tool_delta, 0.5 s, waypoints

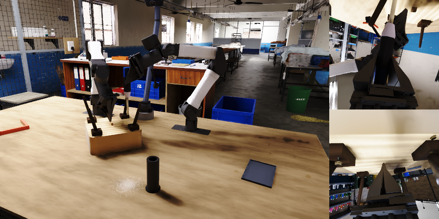R -246 363 984, 38 79 -48, 78 0 62, 0. L -172 198 1049, -88 44 -17, 20 2 -98, 33. Camera 1220, 0 30 95, 100 -2 0

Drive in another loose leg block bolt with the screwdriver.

R500500500500500500500 L498500499500500500490
